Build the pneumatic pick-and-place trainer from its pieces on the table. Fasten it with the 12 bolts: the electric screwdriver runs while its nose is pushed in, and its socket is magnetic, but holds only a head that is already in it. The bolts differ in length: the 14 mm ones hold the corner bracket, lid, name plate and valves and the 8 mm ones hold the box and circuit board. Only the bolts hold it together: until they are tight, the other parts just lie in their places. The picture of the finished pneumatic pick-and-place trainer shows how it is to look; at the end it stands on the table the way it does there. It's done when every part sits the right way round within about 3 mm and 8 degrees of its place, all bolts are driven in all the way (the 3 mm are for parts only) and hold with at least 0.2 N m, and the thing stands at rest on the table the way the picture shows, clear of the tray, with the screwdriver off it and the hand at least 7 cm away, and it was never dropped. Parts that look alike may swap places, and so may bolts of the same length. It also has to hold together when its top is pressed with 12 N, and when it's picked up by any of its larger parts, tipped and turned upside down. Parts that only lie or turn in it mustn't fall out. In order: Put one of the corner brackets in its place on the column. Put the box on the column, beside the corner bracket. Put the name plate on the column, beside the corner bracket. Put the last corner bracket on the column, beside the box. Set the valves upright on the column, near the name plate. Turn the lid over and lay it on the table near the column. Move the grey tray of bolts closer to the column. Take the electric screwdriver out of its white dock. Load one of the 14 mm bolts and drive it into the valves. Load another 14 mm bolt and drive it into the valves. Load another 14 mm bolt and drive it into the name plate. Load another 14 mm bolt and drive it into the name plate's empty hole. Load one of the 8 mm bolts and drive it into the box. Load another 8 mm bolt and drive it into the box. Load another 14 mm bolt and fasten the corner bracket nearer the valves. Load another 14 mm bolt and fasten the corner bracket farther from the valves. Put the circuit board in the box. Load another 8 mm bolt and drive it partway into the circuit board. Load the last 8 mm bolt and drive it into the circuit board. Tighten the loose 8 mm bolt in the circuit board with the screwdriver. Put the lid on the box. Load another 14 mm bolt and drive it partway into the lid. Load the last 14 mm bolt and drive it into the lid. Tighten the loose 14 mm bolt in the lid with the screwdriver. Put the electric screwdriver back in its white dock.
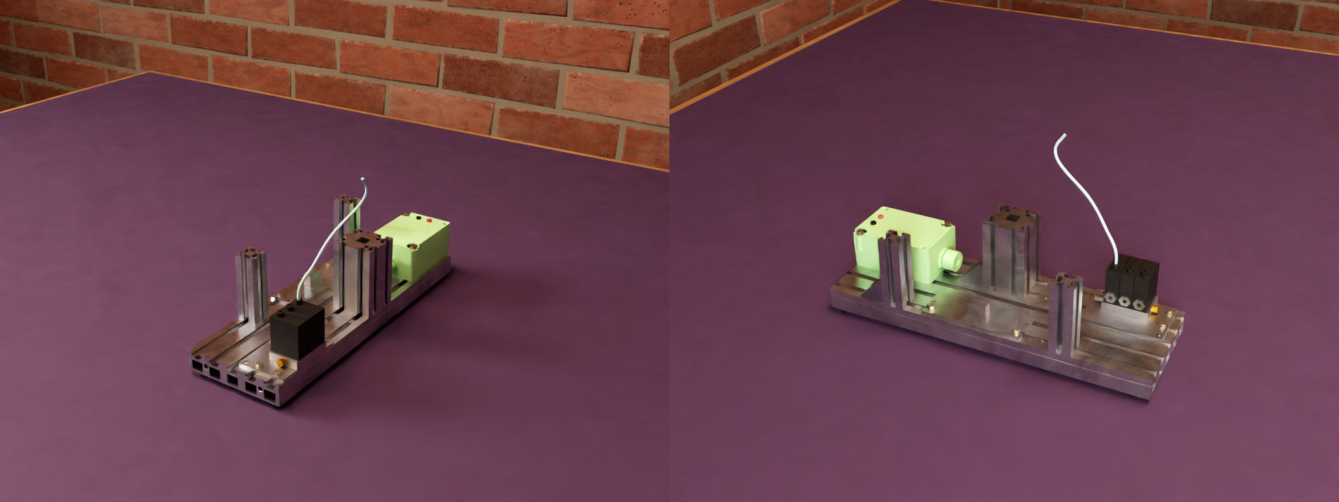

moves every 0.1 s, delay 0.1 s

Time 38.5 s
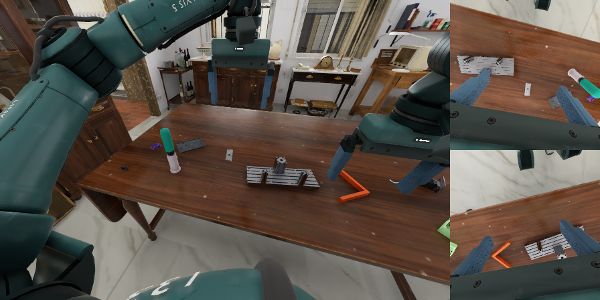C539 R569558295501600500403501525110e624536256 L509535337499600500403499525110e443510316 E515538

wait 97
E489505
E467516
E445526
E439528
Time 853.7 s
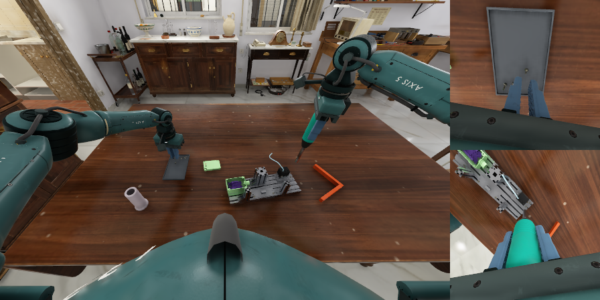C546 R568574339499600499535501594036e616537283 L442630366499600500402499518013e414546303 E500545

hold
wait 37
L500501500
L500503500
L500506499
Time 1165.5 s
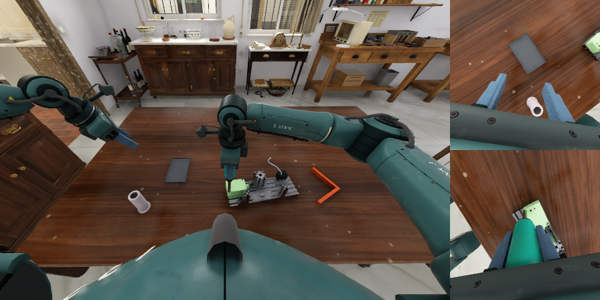C546 R505598321500600499509501600036e578551306 L422582340531590530571499429060e371525258 E500545

R500498500 L500500499
R500494500
R500489500
R499482500
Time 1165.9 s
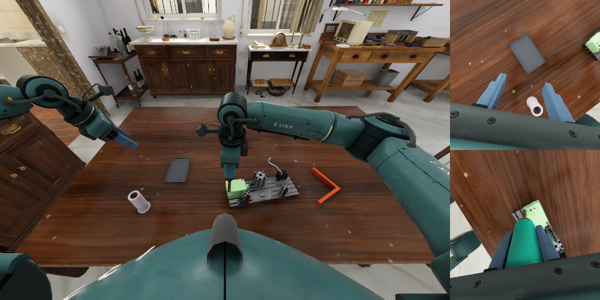C546 R505597321500600499509501600036e578550306 L422582340531590530571499429060e371525257 E500545

R499478500
R499480500
R500483501
R500488500
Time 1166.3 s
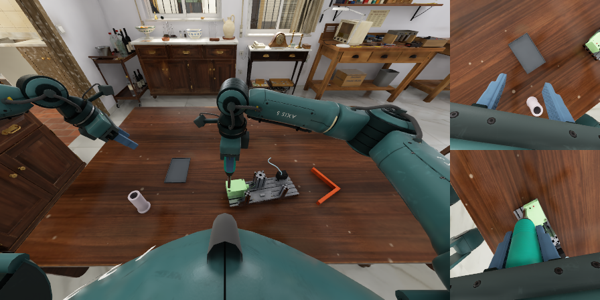C546 R504588321500600499509501600036e577546306 L422582340531590530571499429060e371525257 E500545

R500492499
hold
R500498500
hold
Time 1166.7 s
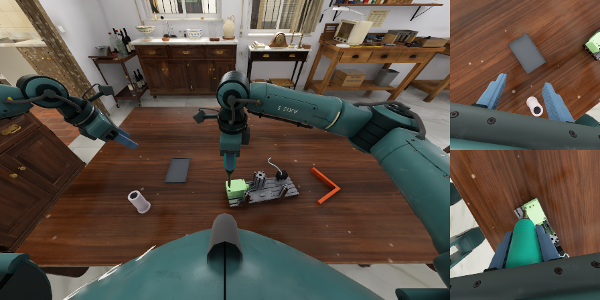C546 R504587321500600499509501600036e577545307 L422582340531590530571499429060e371525257 E500545

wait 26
B500501500
B500504500
B500508500
B500514500
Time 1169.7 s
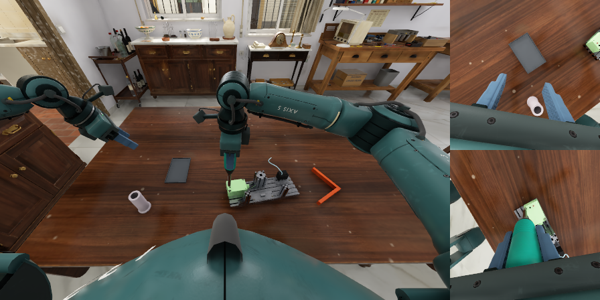C546 R504587321499600499509501600036e577545307 L422582340531590530571499429060e371525257 E500545

B500519500
B500523500
B500526500
B500530500
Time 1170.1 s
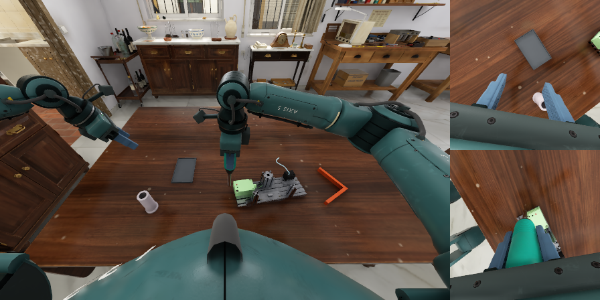C546 R504587321500600499509501600036e579545307 L422582340531590530571499429060e372525257 E500545

B501533500
B501535500
B500537500
B500538500
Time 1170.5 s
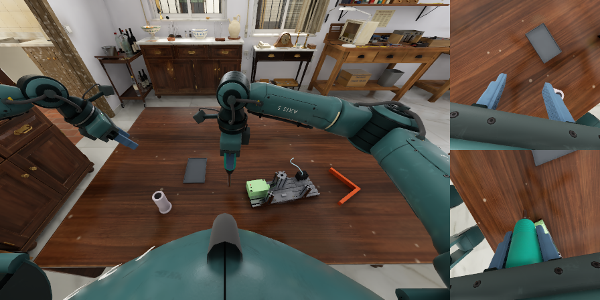C546 R504587321500600499509501600036e577545306 L422582340531590530571499429060e371525257 E500545

B500539500
B500538500
B500538500
B501536500
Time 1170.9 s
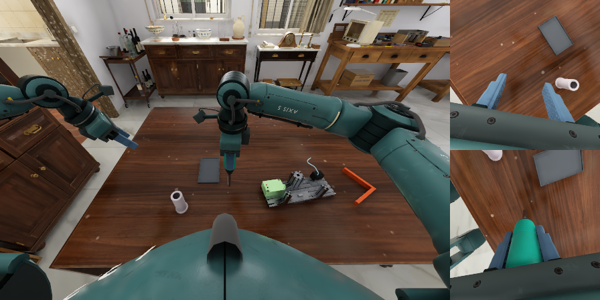C546 R504587321500600499509501600036e577545307 L422583340531590530571499429060e371525257 E500545

B501534500
B500532500
B500528500
B500525500
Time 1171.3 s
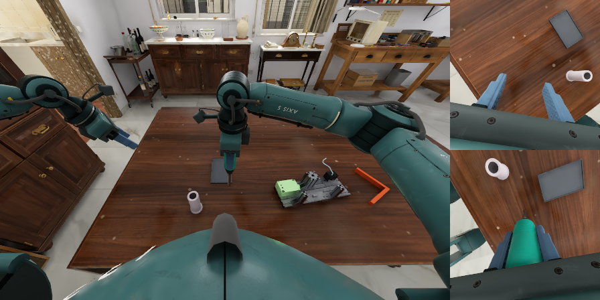C546 R504587321500600499509501600036e579545307 L422583340531590530571499429060e373525257 E500545

B500520500
B500516500
B500511500
B500506500
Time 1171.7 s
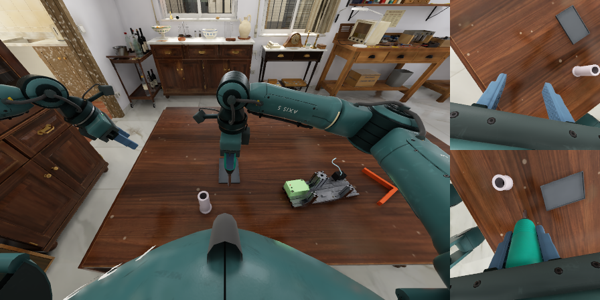C546 R505587321500600499509501600036e577545307 L422583340531590530571499429060e371525257 E500545

hold
hold
hold
hold
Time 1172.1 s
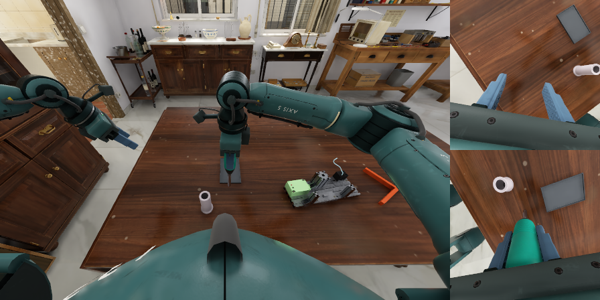C546 R504587321500600499509501600036e577545307 L422582340531590530571499429060e371525257 E500545

hold
L500500500
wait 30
R499499499
R495497497500502500500
R489495495500504500500
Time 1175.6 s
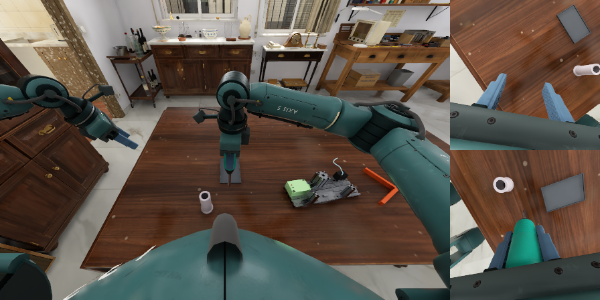C546 R504587321500600499509501600036e577545307 L422583340531590530571499429060e371525257 E500545

R479491491500507500500e483486505
R471488487500510500500e476481506 Le500500500
R466487484501512500500
R464488483501513501500
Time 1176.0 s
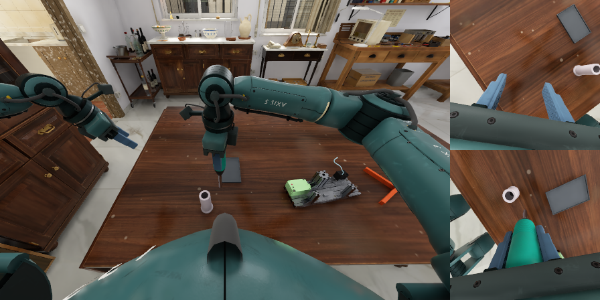C546 R495583317500600499521501598036e570540308 L422582340531590530571499429060e371526257 E500545

R470495485500511501500
R479498490500507500500
R489501494500504500500
R495502497
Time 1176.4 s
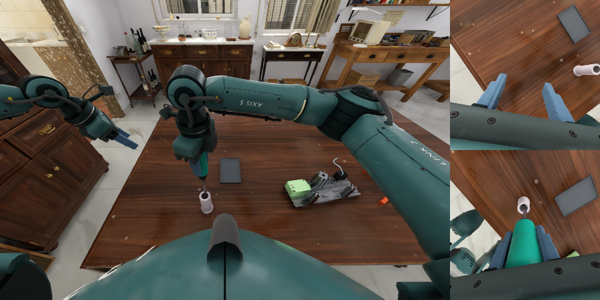C546 R483581311499600500534500594036e558538309 L422582340531590530571499429060e371525257 E500545

R499502499
hold
hold
hold
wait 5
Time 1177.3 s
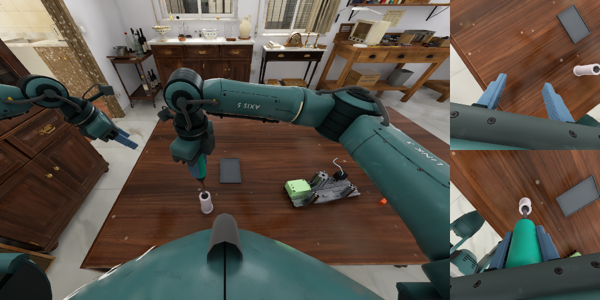C546 R483582311499600500534500594036e558539309 L422582340531590530571499429060e371525257 E500545

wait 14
R500499500
R500501500
R500503500
R501507500
R501511500
R500516500
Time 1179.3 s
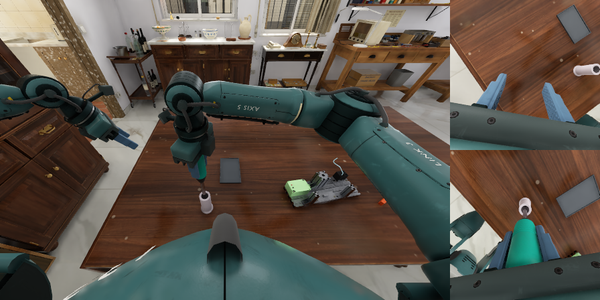C546 R483584311499600500534500594036e558539309 L422582340531590530571499429060e371525257 E500545

R500519500
R500521500
R500522500
R500522500
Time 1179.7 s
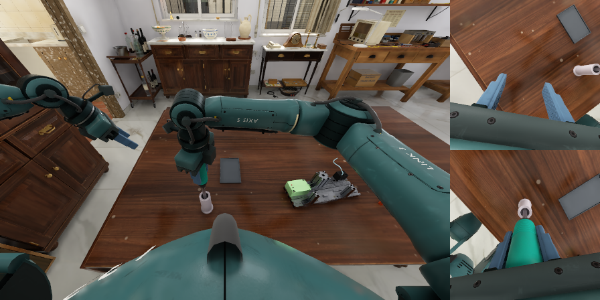C546 R483593311499600500534500594036e558545309 L422582340531590530571499429060e371525257 E500545

R500521499
R501518500
R501515500
R500509500
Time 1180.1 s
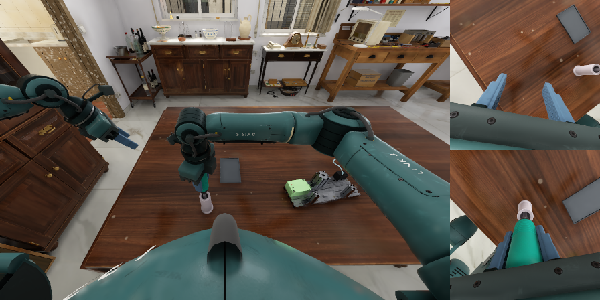C546 R483601311499600500534500594036e559548309 L422582340531590530571499429060e371525257 E500545

R500505500
hold
hold
hold
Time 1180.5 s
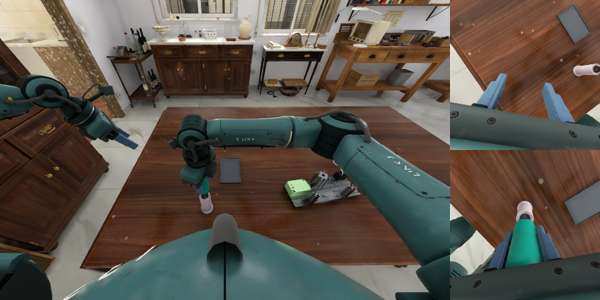C546 R483605311499600500534500594036e559550308 L422582340531590530571499429060e371525257 E500545

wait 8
R500500500
hold
R500502500
R499503500
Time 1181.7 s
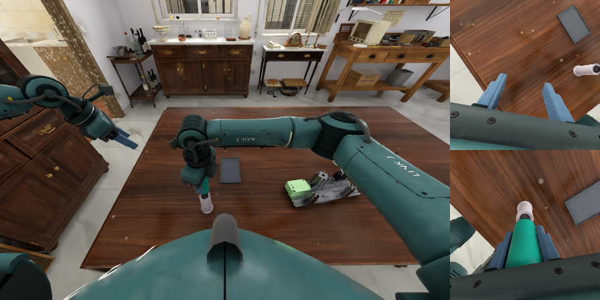C546 R483605311499600500534500594036e559550308 L422582340531590530571499429060e371525257 E500545

R499504500
R500504500
R500504500
R500504500
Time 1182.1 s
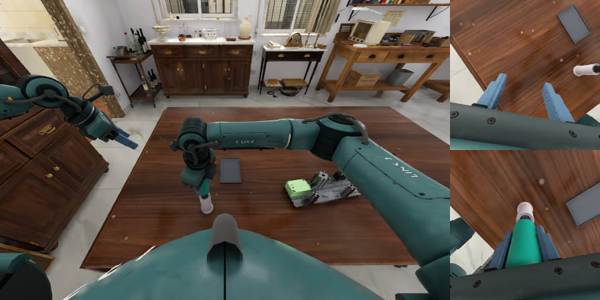C546 R483607311499600500534500594036e559551308 L422582340531590530571499429060e371525257 E500545

R500504499
R500504499
R500504499
R500504500
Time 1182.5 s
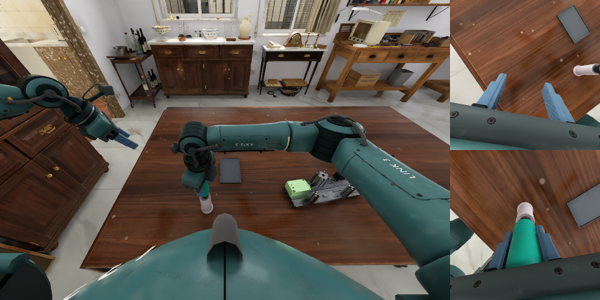C546 R483610311499600500534500594036e558552308 L422582340531590530571499429060e371525257 E500545

R500504500
R500503499
R500499500
hold
hold
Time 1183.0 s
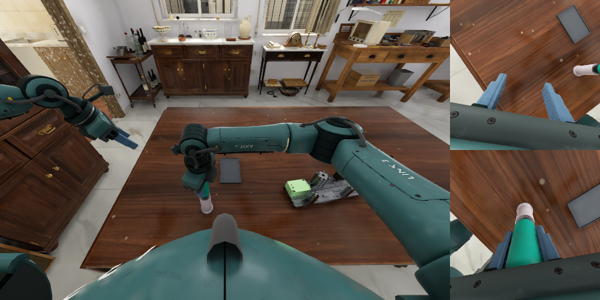C546 R483610311499600500534500594036e558553308 L422582340531590530571499429060e371525257 E500545

hold
R500499499
hold
hold
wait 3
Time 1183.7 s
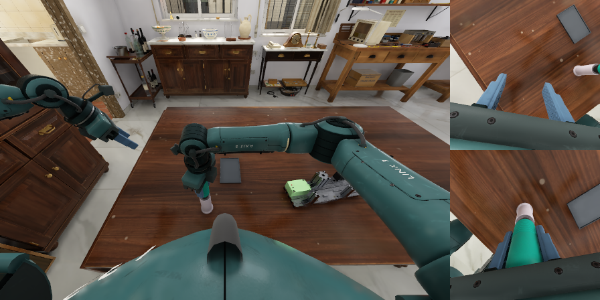C546 R483610311499600500534500594036e558553308 L422582340531590530571499429060e371525257 E500545

hold
hold
hold
R500500499499500500522
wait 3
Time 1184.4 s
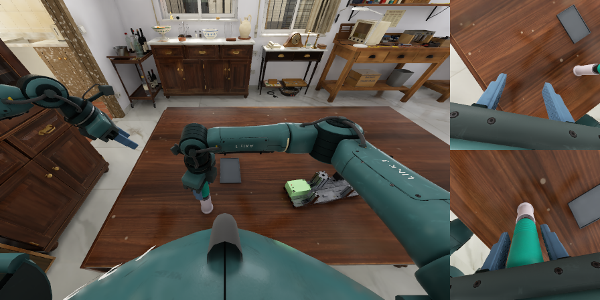C546 R483610311499600500534501594058e558553308 L422582340531590530571499429060e371525257 E500545

hold
R501498500
R501494500
R500489500
R500484500
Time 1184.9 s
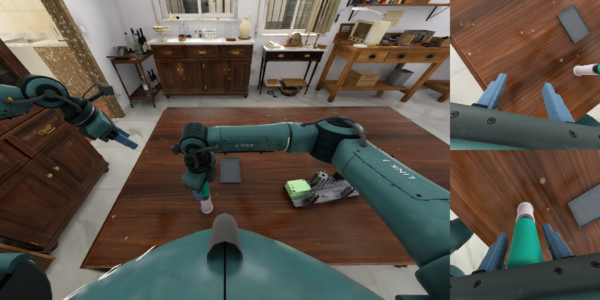C546 R483609311499600500534501594058e559552308 L422582340531590530571499429060e371525257 E500545

R500478500
R501473500
R500469499
R500467500
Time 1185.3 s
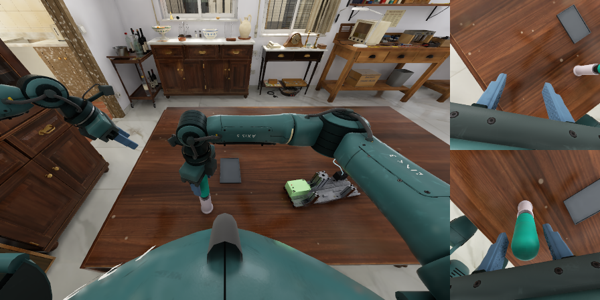C546 R483601311499600500534501594058e559548309 L422582340531590530571499429060e371525257 E500545

R500469500
R500475500
R500483499
R499490500
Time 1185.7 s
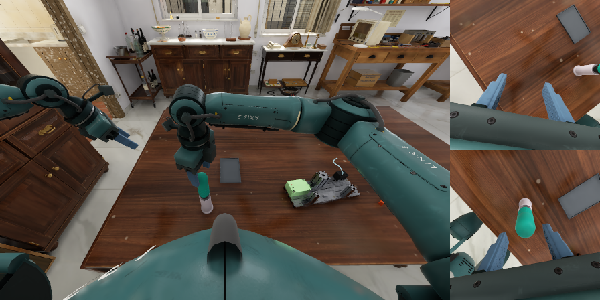C546 R483587311499600500534501594058e558541309 L422582340531590530571499429060e371525257 E500545

hold
R500499500
hold
hold
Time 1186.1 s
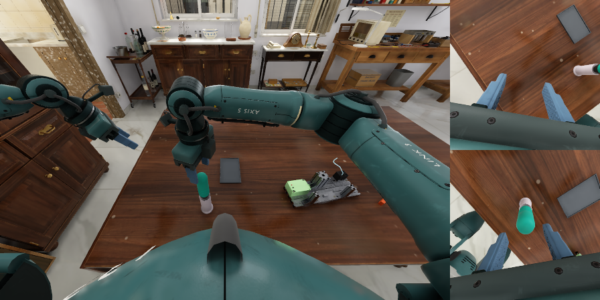C546 R483585311499600500534501594058e558540309 L422582340531590530571499429060e371525257 E500545

hold
hold
hold
hold
